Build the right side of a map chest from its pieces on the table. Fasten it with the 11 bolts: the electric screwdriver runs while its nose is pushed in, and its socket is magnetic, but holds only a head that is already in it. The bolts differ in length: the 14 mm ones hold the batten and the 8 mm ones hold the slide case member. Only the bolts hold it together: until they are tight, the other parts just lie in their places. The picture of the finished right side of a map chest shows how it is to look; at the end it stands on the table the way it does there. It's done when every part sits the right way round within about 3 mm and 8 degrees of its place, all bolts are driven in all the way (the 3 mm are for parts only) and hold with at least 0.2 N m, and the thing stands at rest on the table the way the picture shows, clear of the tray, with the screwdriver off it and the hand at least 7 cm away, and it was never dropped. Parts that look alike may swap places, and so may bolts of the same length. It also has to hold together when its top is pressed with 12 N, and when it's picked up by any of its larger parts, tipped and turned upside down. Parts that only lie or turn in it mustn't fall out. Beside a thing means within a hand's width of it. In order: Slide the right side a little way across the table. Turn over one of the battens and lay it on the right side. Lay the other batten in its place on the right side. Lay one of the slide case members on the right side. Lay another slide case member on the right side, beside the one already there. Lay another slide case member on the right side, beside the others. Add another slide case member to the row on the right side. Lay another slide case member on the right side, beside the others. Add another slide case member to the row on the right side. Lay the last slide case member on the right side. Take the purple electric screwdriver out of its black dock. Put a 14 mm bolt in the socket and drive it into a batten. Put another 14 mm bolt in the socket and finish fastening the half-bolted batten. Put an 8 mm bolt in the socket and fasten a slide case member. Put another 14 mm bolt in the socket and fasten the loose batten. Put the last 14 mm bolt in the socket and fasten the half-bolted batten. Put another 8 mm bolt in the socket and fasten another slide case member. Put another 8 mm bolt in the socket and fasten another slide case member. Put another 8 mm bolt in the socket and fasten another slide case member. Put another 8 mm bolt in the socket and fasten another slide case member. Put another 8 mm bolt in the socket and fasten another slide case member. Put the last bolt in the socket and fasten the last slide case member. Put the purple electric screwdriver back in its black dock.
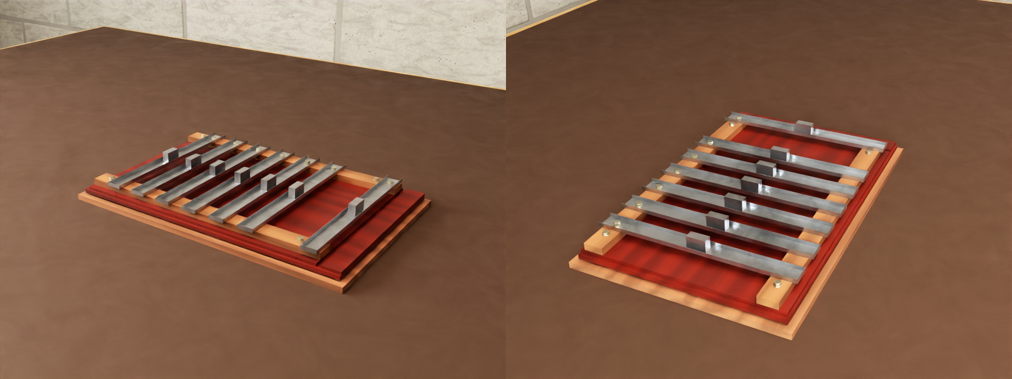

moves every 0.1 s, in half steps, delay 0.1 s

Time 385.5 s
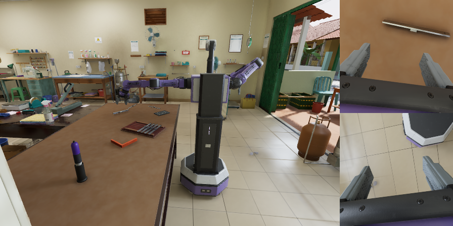C519 R682604714496591458401500510094e706517663 L372617667463593503569525568094e464557623

R493496502500498500500 L497500478500498500500 B525500496
R493496502 L497500478
R493498502 L497500475500496500500
R494498501500498500500 L498500476
R496498502 L497500480
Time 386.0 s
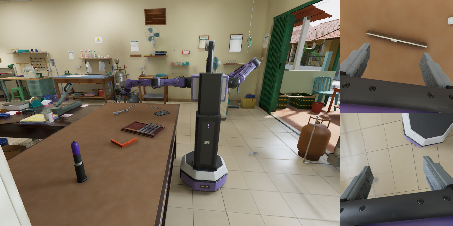C519 R683604725495590457401500511094e707517675 L373617678463593503569525567094e466557635

R498500506500498500500 L499500494
L499500502500500500500
hold
hold
hold
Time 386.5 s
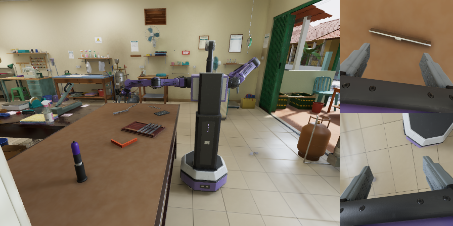C519 R682604725496590458400500510094e706517676 L373617676463593503569525568094e466557634

hold
hold
hold
hold
hold
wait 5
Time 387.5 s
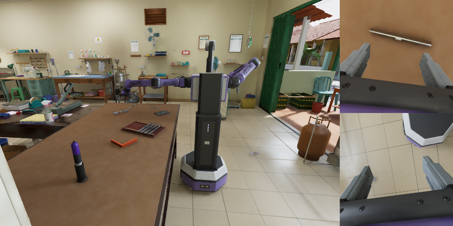C519 R682604725496591458400500510094e706517676 L373617675463593503569525568094e466557634

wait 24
L496502502504498501460
L485508506510494503460
L468520513524486508460
L446536522538478516460
L428552528549472522463
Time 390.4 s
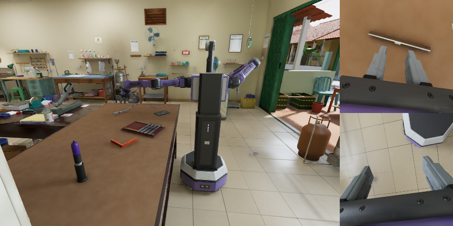C519 R682604725496590458400500510094e706517676 L370619677461592508565521573023e466559634

L420566530553470525500
L424572528551474526500
L443570519540480523500
L462562511527486518500
L481550506
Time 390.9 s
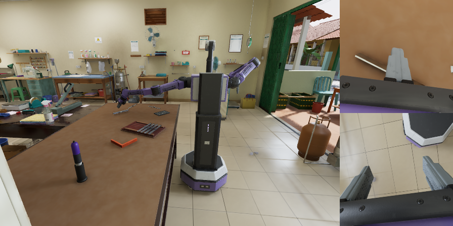C519 R682604725496591458400500510094e706517676 L355633682443577529548503588000e465576640

L493538502
L499524502
hold
hold
L500500500
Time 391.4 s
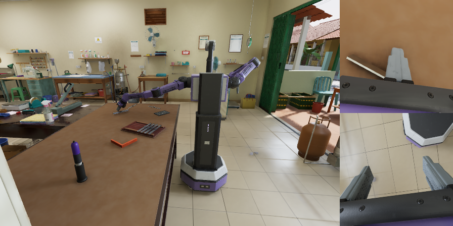C519 R682604725496591458400500510094e706517676 L354639682440574530546501589000e465582643

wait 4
L501502498
L503504500
L503508500
L501510498
L500512500
L500512500
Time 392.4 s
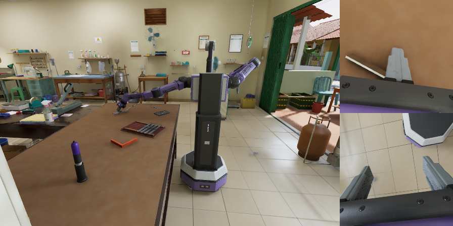C519 R682604725496591458400500510094e706517676 L354641682440574530546501589000e465583643

L502512501
L503512500
L503510500
L500500500
hold
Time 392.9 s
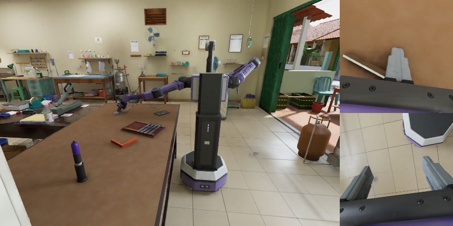C519 R682604725496591458400500510094e706517676 L354642682440574530546501589000e466584644

hold
hold
hold
hold
hold
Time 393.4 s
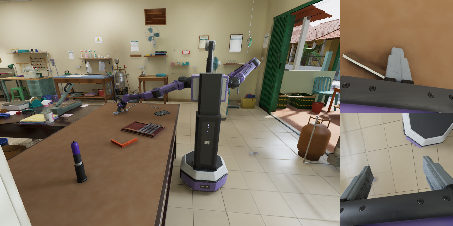C519 R682604725496591458400500510094e706517676 L354642682440574530546501589000e465584644

L500498500
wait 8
L504500498
L508500496
L515500494
L521500488
L529500485
